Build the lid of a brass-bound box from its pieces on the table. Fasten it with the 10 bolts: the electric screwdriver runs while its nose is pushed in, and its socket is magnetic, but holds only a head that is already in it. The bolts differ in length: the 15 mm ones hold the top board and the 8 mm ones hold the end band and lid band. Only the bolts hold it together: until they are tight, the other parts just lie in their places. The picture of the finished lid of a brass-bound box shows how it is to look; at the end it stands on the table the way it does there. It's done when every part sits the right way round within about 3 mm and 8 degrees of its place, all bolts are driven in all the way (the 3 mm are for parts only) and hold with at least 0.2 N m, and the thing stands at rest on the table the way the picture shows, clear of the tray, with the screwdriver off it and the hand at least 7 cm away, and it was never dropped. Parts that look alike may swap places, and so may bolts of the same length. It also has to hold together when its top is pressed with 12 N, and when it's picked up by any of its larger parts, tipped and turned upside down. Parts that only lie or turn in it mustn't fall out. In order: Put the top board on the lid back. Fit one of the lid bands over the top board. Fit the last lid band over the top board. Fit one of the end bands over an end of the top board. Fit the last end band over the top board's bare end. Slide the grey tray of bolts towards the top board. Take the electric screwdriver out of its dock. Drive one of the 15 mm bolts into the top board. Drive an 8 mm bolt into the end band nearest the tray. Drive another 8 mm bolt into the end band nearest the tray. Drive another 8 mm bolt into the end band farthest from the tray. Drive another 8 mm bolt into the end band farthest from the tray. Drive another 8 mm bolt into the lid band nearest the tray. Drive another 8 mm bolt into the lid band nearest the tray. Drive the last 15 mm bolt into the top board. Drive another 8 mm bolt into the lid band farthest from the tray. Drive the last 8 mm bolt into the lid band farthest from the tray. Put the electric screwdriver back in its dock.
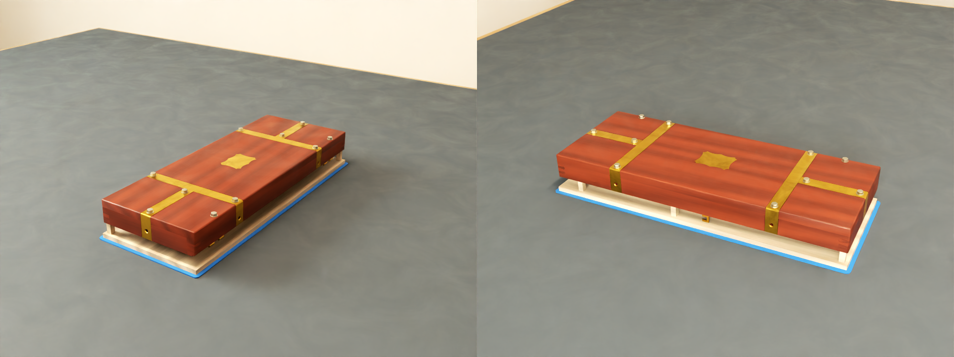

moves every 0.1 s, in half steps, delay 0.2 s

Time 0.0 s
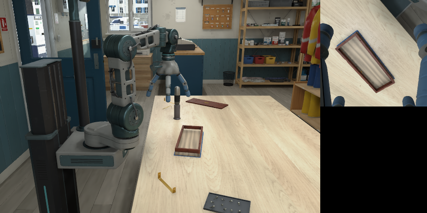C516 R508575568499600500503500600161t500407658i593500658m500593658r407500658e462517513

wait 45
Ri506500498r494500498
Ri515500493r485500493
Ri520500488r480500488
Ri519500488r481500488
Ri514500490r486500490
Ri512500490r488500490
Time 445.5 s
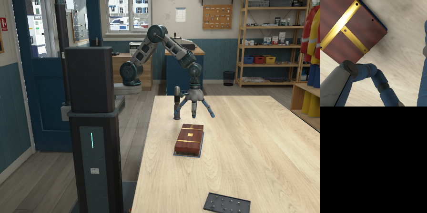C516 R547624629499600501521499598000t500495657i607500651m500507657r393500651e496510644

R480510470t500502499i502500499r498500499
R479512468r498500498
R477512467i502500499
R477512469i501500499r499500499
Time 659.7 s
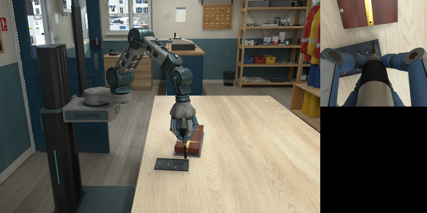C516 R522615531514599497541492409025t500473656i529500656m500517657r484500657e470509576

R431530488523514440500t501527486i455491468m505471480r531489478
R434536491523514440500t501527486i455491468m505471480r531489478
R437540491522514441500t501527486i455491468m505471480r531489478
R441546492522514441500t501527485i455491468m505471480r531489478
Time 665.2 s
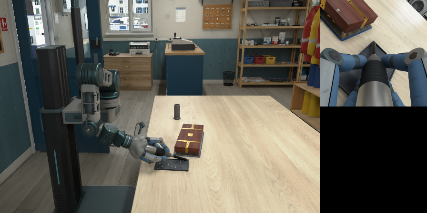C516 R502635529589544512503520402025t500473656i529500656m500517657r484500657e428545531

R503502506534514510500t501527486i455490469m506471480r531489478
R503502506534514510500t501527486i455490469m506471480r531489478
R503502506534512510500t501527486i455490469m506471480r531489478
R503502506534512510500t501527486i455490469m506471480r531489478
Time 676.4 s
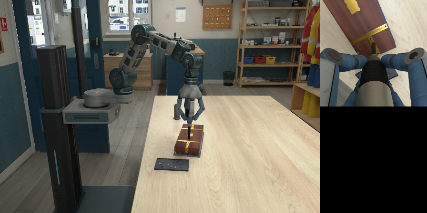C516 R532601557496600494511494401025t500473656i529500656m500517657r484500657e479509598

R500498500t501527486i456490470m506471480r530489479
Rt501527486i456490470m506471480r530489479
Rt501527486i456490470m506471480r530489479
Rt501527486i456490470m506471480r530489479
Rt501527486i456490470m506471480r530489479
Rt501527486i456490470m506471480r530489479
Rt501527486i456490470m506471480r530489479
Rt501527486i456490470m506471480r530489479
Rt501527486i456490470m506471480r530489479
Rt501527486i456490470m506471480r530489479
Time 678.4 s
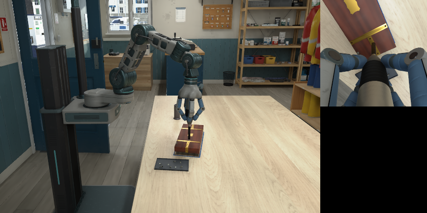C516 R532601557497600494511494401025t500473656i529500656m500517657r484500657e479509598

Rt501527485i456490470m507471480r530489479
Rt501527485i456490470m507471480r530489479
Rt501527485i456490470m507471480r530489479
Rt501527485i456490470m507471480r530489479
Rt501527485i456490470m507471480r530489479
R500500506499500501500t501527485i456490470m507471480r530489479
R499504514500500503500t501527485i456490470m507471480r530489479
R499504517t501527485i456490470m507471480r530489479
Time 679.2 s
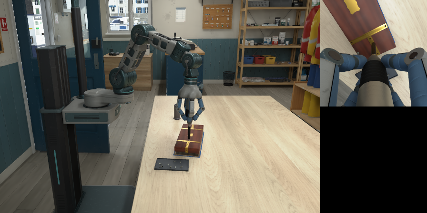C516 R532602558496600494511494401025t500473656i529500656m500517657r484500657e479509599

R498504513t501527485i456490470m507471480r529489479
R498504507t501527486i456490470m507471480r529489480
R500504503t501527486i456490470m507471480r530489480
R499504501t501527485i456490470m507471480r530489479
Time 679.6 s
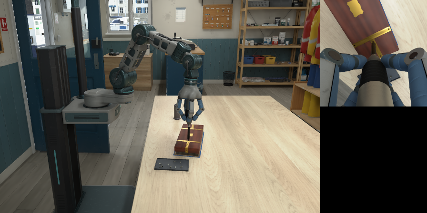C516 R532603560495600494511494401025t500473656i529500656m500517657r484500657e480509600

R499504501t501527485i456490470m507471480r530489479
R500502500t501527485i456490470m507471480r529489479
R500502500t501527486i456490470m507471480r529489480
R500504500t501527486i456490470m507471480r529489480
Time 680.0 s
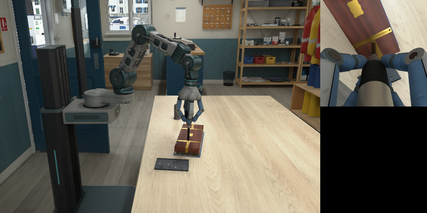C516 R532605561495600494511494401025t500473656i529500656m500517657r484500657e480509600

R500504500t501527485i456490470m507471480r529489479
R500502500t501527485i456490470m507471480r529489479
Rt501527485i456490470m507471480r529489479
Rt501527486i456490470m507471480r529489480
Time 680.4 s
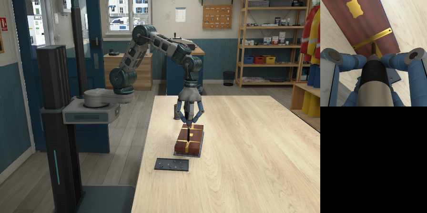C516 R532606560495600494511494401025t500473656i529500656m500517657r484500657e481509599

Rt501527486i456490470m507471480r529489480
Rt501527486i456490470m507471480r529489480
Rt501527485i456490470m507471480r529489479
Rt501527485i456490470m507471480r529489479
Rt501527486i456490470m507471480r529489480
Rt501527486i456490470m507471480r529489480
R500500500t501527486i456490470m507471480r529489480
R501502501t501527485i456490470m507471480r529489479
R500504503t501527485i456490470m507471480r529489479
R499504501t501527486i456490470m507471480r529489480
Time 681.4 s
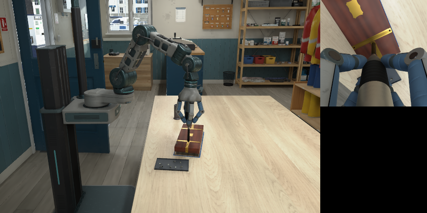C516 R532606560495600494511494401025t500473656i529500656m500517657r484500657e481509599

Rt501527486i456490470m507471480r529489480
R499506499501500501500t501527486i456490470m507471480r529489480
Rt501527486i456490470m507471480r529489480
Rt501527486i456490470m507471480r529489480
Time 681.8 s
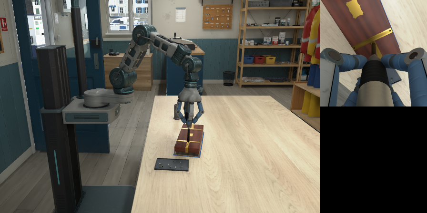C516 R532606561495600494511494401025t500473656i529500656m500517657r484500657e481509599

R499506499t501527486i456490470m507471480r529489480
R500506500t501527486i456490470m507471480r529489480
Rt501527486i456490470m507471480r529489480
Rt501527486i456490470m507471480r529489480
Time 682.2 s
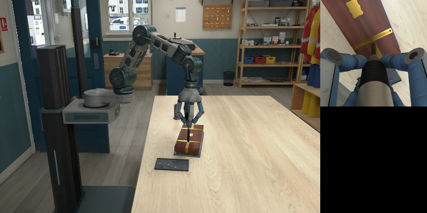C516 R532607560495600494511495401025t500473656i529500656m500516657r484500657e481510599

R501506501t501527486i456490470m507471480r529489480
Rt501527486i456490470m507471480r529489480
Rt501527486i456490470m507471480r529489480
R500504500t501527486i456490470m507471480r529489480
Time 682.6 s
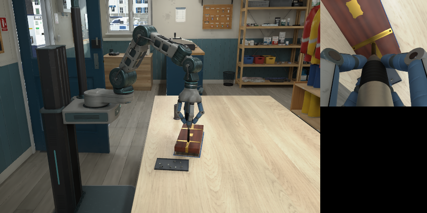C516 R532607560495600494511495401025t500473656i529500656m500517657r484500657e481510599

Rt501527486i456490470m507471480r529489480
Rt501527485i456490470m507471480r529489480
Rt501527485i456490470m507471480r529489480
Rt501527486i456490470m507471480r529489480
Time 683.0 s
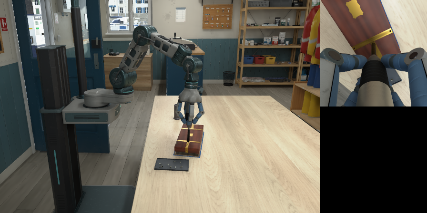C516 R532607561495600494511495401025t500473656i529500656m500517657r484500657e481510599

Rt501527486i456490470m507471480r529489480
Rt501527486i456490470m507471480r529489480
R500506503t501527485i456490470m507471480r529489480
Rt501527485i456490470m507471480r529489480
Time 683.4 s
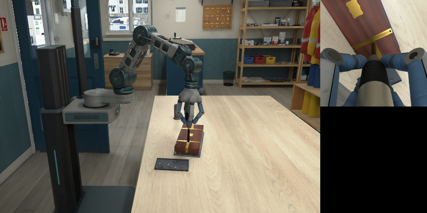C516 R532607560495600494511495401025t500473656i529500656m500517657r484500657e481510599

R499506501t501527486i456490470m507471480r529489480
R497506500t501527486i456490470m507471480r529489480
R497506500500500500500t501527486i456490470m507471480r529489480
R499506499t501527485i456490470m507471480r529489480
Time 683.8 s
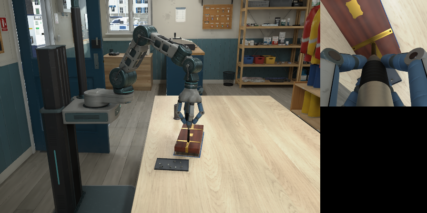C516 R532607561495600494511494401025t500473656i529500656m500517657r484500657e481510599

Rt501527485i456490470m507471480r529489480
Rt501527485i456490470m507471480r529489480
R499506499t501527486i456490470m507471480r529489480
Rt501527486i456490470m507471480r529489480
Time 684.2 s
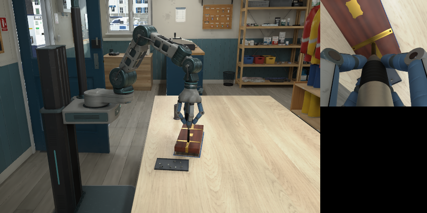C516 R532607561495600494511494401025t500473656i529500656m500516657r485500657e481510599

Rt501527485i456490470m507471480r529489480
Rt501527485i456490470m507471480r529489480
Rt501527486i456490470m507471480r529489480
R499504499t501527486i456490470m507471480r529489480
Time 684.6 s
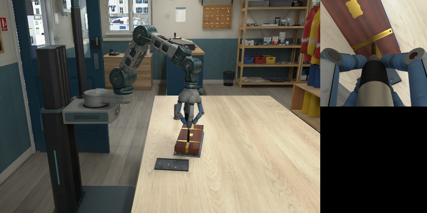C516 R532607560495600494511495401025t500473656i529500656m500516657r485500657e481510599

Rt501527485i456490470m507471480r529489480
Rt501527485i456490470m507471480r529489480
R501506499t501527486i456490470m507471480r529489480
Rt501527486i456490470m507471480r529489480
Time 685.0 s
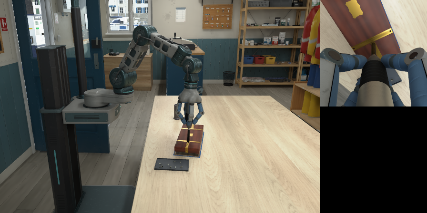C516 R532607560495600494511495401025t500473656i529500656m500516657r485500657e481510599

R503506500t501527485i456490470m507471480r529489480
R501506501t501527485i456490470m507471479r529489480
R500506500t501527485i456490470m507471479r529489480
Rt501527486i456490470m507471480r529489480
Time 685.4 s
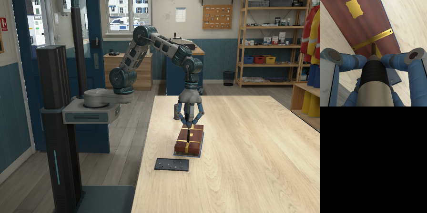C516 R532608560495600494512495401025t500473656i529500656m500516657r484500657e482510599

R499506499t501527485i456490470m507471480r529489480
Rt501527485i456490470m507471480r529489480
Rt501527485i456490470m507471480r529489480
Rt501527485i456490470m507471480r529489480
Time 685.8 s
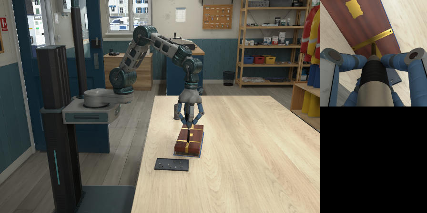C516 R532608561495600494511495401025t500473656i529500656m500517657r485500657e482510599

R500506500t501527486i456490470m507471480r529489480
Rt501527486i456490470m507471480r529489480
Rt501527485i456490470m507471480r529489480
Rt501527485i456490470m507471480r529489480
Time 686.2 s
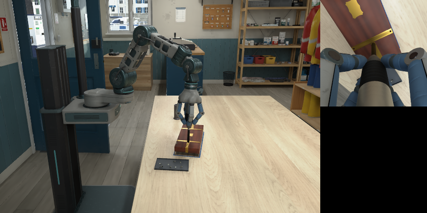C516 R532608561495600494511494401025t500473656i529500656m500517657r485500657e482510599

Rt501527485i456490470m507471480r529489480
Rt501527486i456490470m507471480r529489480
R500504500t501527486i456490470m507471480r529489480
R499496499t501527485i456490470m507471480r529489480
R499492499t501527485i456490470m507471480r529489480
Rt501527485i456490470m507471480r529489480
R499500499t501527485i456490470m507471480r529489480
R500506500t501527485i456490470m507471480r529489480
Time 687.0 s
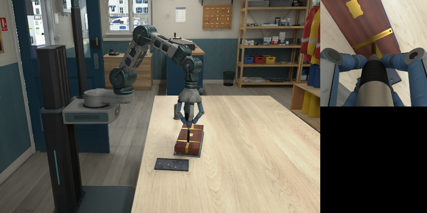C516 R532607561495600494511495401025t500473656i529500656m500517657r484500657e481510599

R500510500t501527485i456490470m507471480r529489480
R500510500t501527485i456490470m507471480r529489480
R500508500t501527485i456490470m507471480r529489480
R500508500t501527486i456490470m507471480r529489480
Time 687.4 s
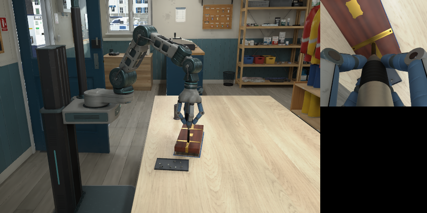C516 R532608561495600494511495401025t500473656i529500656m500517657r485500657e482510599

R500506500t501527486i456490470m507471480r529489480
R500498500t501527485i456490470m507471480r529489480
R500492500t501527485i456490470m507471480r529489480
R500492500t501527485i456490470m507471480r529489480
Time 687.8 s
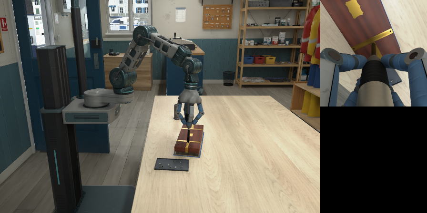C516 R532608561495600494511495401025t500473656i529500656m500517657r485500657e481510599

R500490500t501527486i456490470m507471480r529489480
R499488499t501527485i456490470m507471480r529489480
R499486499t501527485i456490470m507471480r529489480
Rt501527485i456490470m507471480r529489480
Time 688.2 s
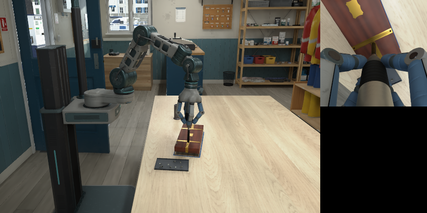C516 R532607560495600494511495401025t500473656i529500656m500517657r484500657e481510599

Rt501527485i456490470m507471480r529489480
Rt501527485i456490470m507471480r529489480
Rt501527485i456490470m507471480r529489480
Rt501527485i456490470m507471480r529489480
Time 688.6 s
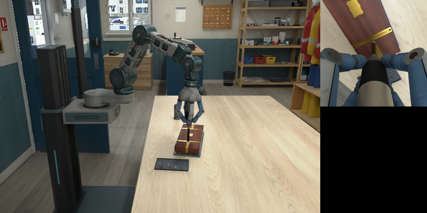C516 R532605560495600494511494401025t500473656i529500656m500517657r484500657e481509599

Rt501527485i456490470m507471480r529489480
Rt501527485i456490470m507471480r529489480
Rt501527485i456490470m507471480r529489480
Rt501527485i456490470m507471480r529489480
Rt501527485i456490470m507471480r529489480
Rt501527485i456490470m507471480r529489480
Rt501527485i456490470m507471480r529489480
Rt501527486i456490470m507471480r529489480
Rt501527486i456490470m507471480r529489480
Rt501527485i456490470m507471480r529489480
Rt501527485i456490470m507471480r529489480
Rt501527485i456490470m507471480r529489480
Rt501527485i456490470m507471480r529489480
Rt501527485i456490470m507471480r529489480
Rt501527485i456490470m507471480r529489480
Rt501527486i456490470m507471480r529489480
Rt501527486i456490470m507471480r529489480
Rt501527485i456490470m507471480r529489480
Rt501527485i456490470m507471480r529489480
Rt501527485i456490470m507471480r528489480
Rt501527485i456490470m507471480r528489480
Rt501527485i456490470m507471480r529489480
Rt501527485i456490470m507471480r529489480
Rt501527485i456490470m507471480r528489480
Rt501527485i456490470m507471480r528489480
R499492501t501527485i456490470m508471480r528489480
R499480501t501527485i456490470m508471480r528489480
R495474491500496500500t501527485i456490470m508471480r528489480
R484478471500492500500t501527485i456490470m508471480r528489480
R469488447500486500500t501527485i456490470m508471480r528489480
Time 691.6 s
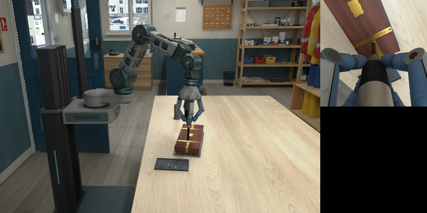C516 R532603560495600494512494401025t500473656i529500656m500517657r484500657e480509600

R457498428501482499500t501527485i456490470m508471480r528489480
R451504418500480497500t501527485i456490470m508471480r528489480
R448506415500478497500t501527485i456490470m508471480r528489480
R447506413499478499500t501527485i456490470m508471480r528489480
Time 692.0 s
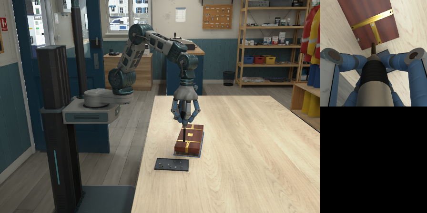C516 R524602546496600493524494403025t500473656i529500656m500517657r484500657e475508592

R447506410499478499500t501527485i456490470m508471480r528489480
R451508415500480500500t501527485i456490470m508471480r528489480
R460514428500484500500t501527485i456490470m508471480r528489480
R473520451499488499500t501527486i456490470m508471480r528489481
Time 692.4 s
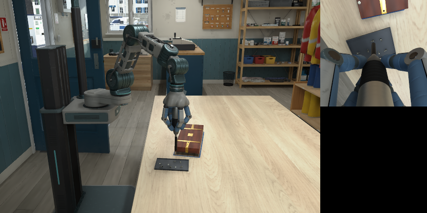C516 R513604527498600493539494408025t500473656i529500656m500517657r484500657e470509581

R488528478499494499500t501527486i456490470m508471480r528489481
R496526498t501527485i456490470m508471480r528489480
Rt501527485i456490470m508471480r528489480
Rt501527485i456490470m508471480r528489480
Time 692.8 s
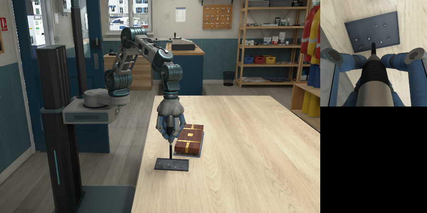C516 R509610521499600492544494411025t500473656i529500656m500517657r484500657e470512576

Rt501527486i456490470m508471480r528489481
R501498501t501527486i456490470m508471480r528489481
Rt501527485i456490470m508471480r528489480
Rt501527485i456490470m508471480r528489480
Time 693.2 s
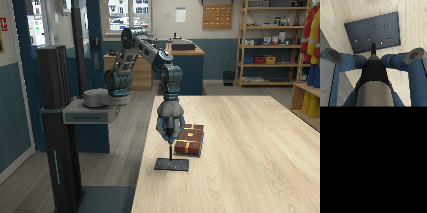C516 R509610521499600492544493411025t500473656i529500656m500517657r484500657e470512576

Rt501527486i456490470m508471480r528489481
Rt501527486i456490470m508471480r528489481
Rt501527485i456490470m508471480r528489480
Rt501527485i456490470m508471480r528489480
Rt501527486i456490470m508471480r528489481
Rt501527486i456490470m508471480r528489481
Rt501527486i456490470m508471480r528489481
Rt501527485i456490470m508471480r528489480
Rt501527485i456490470m508471480r528489480
Rt501527486i456490470m508471480r528489481
Rt501527486i456490470m508471480r528489481
Rt501527486i456490470m508471480r528489481
Rt501527485i456490470m508471480r528489480
Rt501527485i456490470m508471480r528489480
Rt501527486i456490470m508471480r528489481
Rt501527486i456490470m508471480r528489481
Rt501527486i456490470m508471480r528489481
Rt501527485i456490469m508471480r528489480
Rt501527485i456490469m508471480r528489480
Rt501527486i456490470m508471480r528489481
Rt501527486i456490470m508471480r528489481
Rt501527486i456490470m508471480r528489481
Rt501527485i456490469m508471480r528489480
Rt501527485i456490469m508471480r528489480
Rt501527486i456490470m508471480r528489481
Rt501527486i456490470m508471480r528489481
Rt501527486i456490470m508471480r528489481
Rt501527485i456490469m508471480r528489480
Rt501527485i456490469m508471480r528489480
Rt501527486i456490470m508471480r528489481
Rt501527486i456490470m508471480r528489481
Rt501527485i456490469m508471480r528489480
R499502501501490499500t501527485i456490469m508471480r528489480
R494510503501476499500t501527485i456490469m508471480r528489480
R490516504500466500500t501527486i456490470m508471480r528489481
R491516505500462500500t501527486i456490470m508471480r528489481
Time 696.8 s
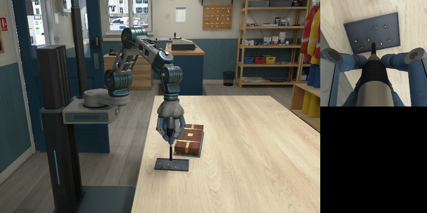C516 R509611521500600493549494413025t500473656i529500656m500517657r484500657e470512575

R493516507500468500500t501527485i456490469m508471480r528489480
R493514504500476500500t501527485i456490469m508471480r528489480
R496512501500484500500t501527485i456490469m508471480r528489480
R500510503t501527486i456490470m508471481r528489481
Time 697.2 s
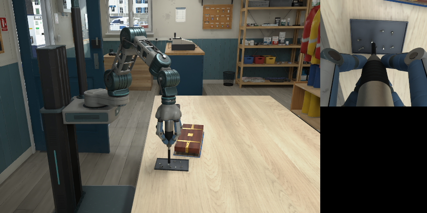C516 R508615522502600493568494427025t500473656i529500656m500517657r484500657e469511575

R505508506500508500500t501527486i456490470m508471481r528489481
R512506510500520500500t501527486i456490470m508471480r528489481
R517504512500526500500t501527486i456490470m508471480r528489481
R517504512503526500500t501527486i456490470m508471481r528489481
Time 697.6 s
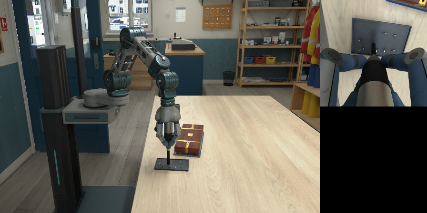C516 R508617523502600493569493428025t500473656i529500656m500516657r484500657e470512575

R517504512503526500500t501527486i456490470m508471481r528489481
R518502513500526500500t501527486i456490470m508471480r528489481
R521500513500526500500t501527486i456490470m508471480r528489481
R519502512500524500500t501527486i456490470m508471481r528489481
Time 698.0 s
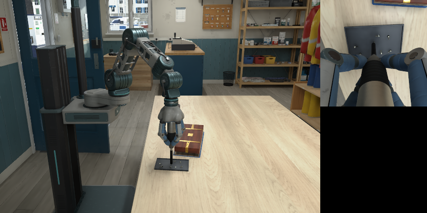C516 R511617525500600493554494416025t500473656i529500656m500517657r484500657e472513576

R518502511500518500500t501527486i456490470m508471481r528489481
R516502515501510499500t501527485i456490470m508471480r528489481
R518502516t501527485i456490470m508471480r528489481
R516502515500502500500t501527486i456490470m508471480r528489481
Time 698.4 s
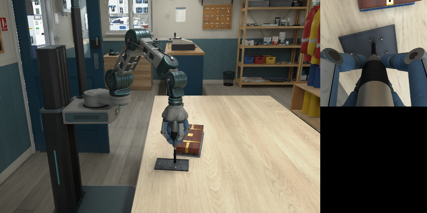C516 R515616528499600493541494409025t500473656i529500656m500517657r484500657e475514578

R516502515500504500500t501527486i456490470m508471480r528489481
R517502512500510500500t501527486i456490470m508471481r528489481
R515502508500520500500t501527485i456490470m508471480r528489481
R513502505501530499500t501527485i456490470m508471480r528489481
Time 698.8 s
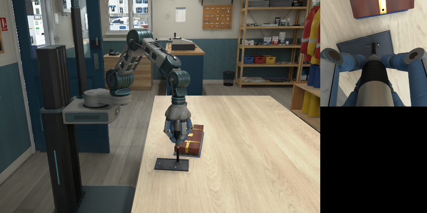C516 R518617530499600493539494408025t500473656i529500656m500517657r484500657e477514579

R513502505501536499500t501527486i456490470m508471480r528489481
R514502503500538500500t501527486i456490470m508471480r528489481
R515502505500538500500t501527486i456490470m508471480r528489481
R514504503499538499500t501527485i456490470m508471480r528489481
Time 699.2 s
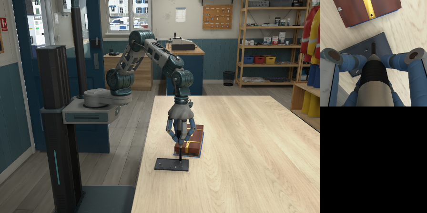C516 R521617531497600494518494402025t500473656i529500656m500517657r484500657e479516580

R513502502499538499500t501527485i456490470m508471480r528489481
R514502503500538500500t501527486i456490470m508471480r528489481
R513502505500528500500t501527486i456490470m508471480r528489481
R511502509500516500500t501527486i456490470m508471480r528489481
